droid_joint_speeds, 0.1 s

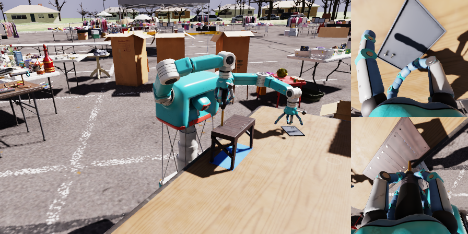R joints 124 61 -83 104 -55 94 59, 395 -158 321, 0 0 -100, -98 -18 0, 28, tips 0 -21 122, 21 0 123, 0 21 122, -20 0 122. L joints 66 70 -62 82 -91 84 -27, 523 428 45, 0 -1 -100, 61 -79 1, 0, tips 0 6 110, 83 0 118, 0 -5 110, -83 0 118. Torso joints 338. Base. Camera 1070 -1144 722, -67 64 -38, 70 71 -2

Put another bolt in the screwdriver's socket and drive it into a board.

[0.12, -0.04, 0.05, -0.16, 0.08, 0.14, -0.03, 0.90, 0.000, 0.000, 0.000, 0.000, 0.000, 0.000, 0.000, 0.000, 0.000, 0.000, 0.000, 0.000, 0.43, 0.21, -0.23, 0.47, 0.39, 0.04, 0.91, 1.00, 0.000, 0.002, 0.010, 0.000, 0.000, 0.000, 0.000, 0.000, 0.000, 0.000, 0.000, 0.000, -0.035, 0.000, 0.000, 0.00]
